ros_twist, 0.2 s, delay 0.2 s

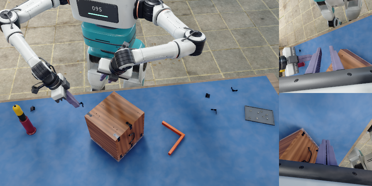R 473 -14 133, -14 33 -93, -87 -49 -4, 1. L 405 131 292, -28 -47 -84, -30 87 -39, 26. Base. Camera 1058 482 1091, -60 -18 -78, -29 96 1

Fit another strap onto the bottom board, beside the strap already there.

right_twist: {linear: {x: -0.092, y: 0.080, z: 0.099}, angular: {x: 0.25, y: 0.97, z: -1.42}}
right_gripper: {position: 0.000}
left_twist: {linear: {x: -0.010, y: -0.019, z: -0.026}, angular: {x: -0.01, y: -0.01, z: -0.01}}
left_gripper: {position: 0.026}
cmd_vel: {linear: {x: 0.000, y: 0.000}, angular: {z: 0.00}}
